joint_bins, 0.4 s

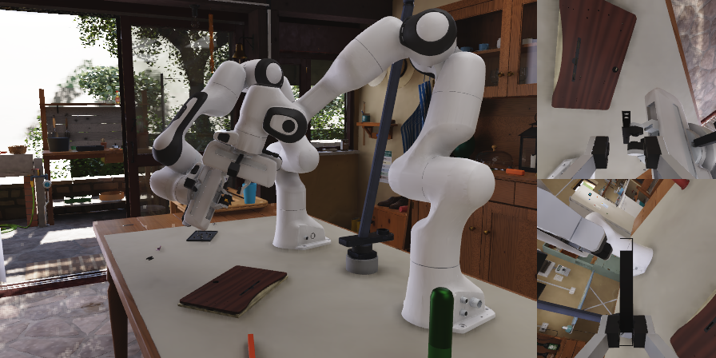R joints 8 14 5 132 72 93 93, 427 -64 251, -50 86 -11, 48 17 -86, 11. L joints -7 -17 53 142 22 30 87, 429 0 298, 26 -21 -94, 80 -49 34, 30. Camera 863 1145 487, -42 -90 -14, -90 43 -1

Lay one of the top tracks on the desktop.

128 128 128 128 128 128 128 0 120 140 137 128 117 117 135 94
